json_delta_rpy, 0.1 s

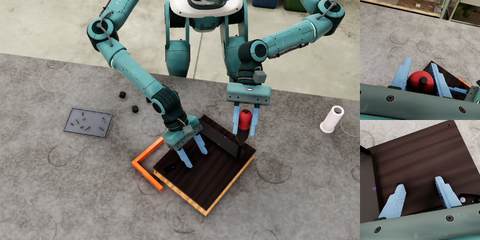R 652 -137 826, 49 39 -78, 63 -78 0, 56. L 678 -21 1007, 84 -20 -51, -26 -96 -5, 33. Base. Camera 1154 -239 1830, -54 6 -84, 10 100 0

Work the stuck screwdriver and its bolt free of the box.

{"left": {"position": {"x": 0.2, "y": -0.3, "z": 0.0}, "grip": 0.09}}
